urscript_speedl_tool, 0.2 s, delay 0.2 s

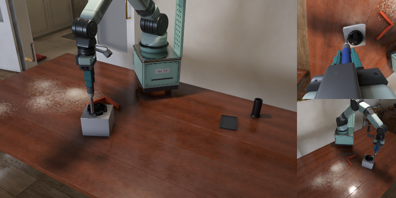R -237 552 1125, 0 100 0, 6 0 100, 30. Camera 820, 0 49 87, 100 -1 0

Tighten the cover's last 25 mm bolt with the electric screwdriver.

speedl(in_tool([-0.011, -0.003, 0.011, 0.00, 0.00, 0.00]), a=5)
rq_move(255)
